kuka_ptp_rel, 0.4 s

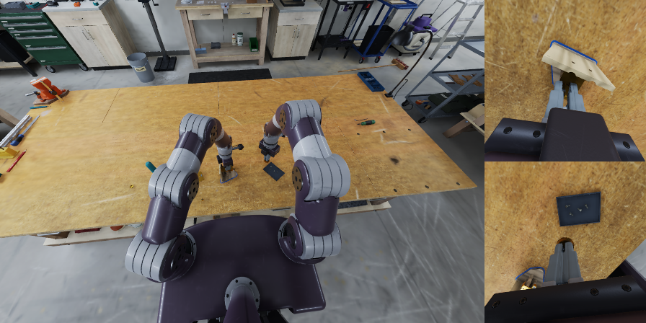R joints 0 36 35 77 -3 30 -129, 492 -194 156, 2 -3 -100, -75 -67 0, 3. L joints -21 62 7 84 -1 27 124, 489 29 99, 0 1 -100, 98 22 0, 11. Torso joints 785. Base. Camera 13 -8 888, 54 -5 -84, -10 -99 0

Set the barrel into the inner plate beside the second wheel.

R: GRIP(0.0)
L: PTP_REL {A1 0.29, A2 -0.16, A3 0.25, A4 -0.05, A5 0.81, A6 -0.39, A7 -13.82}
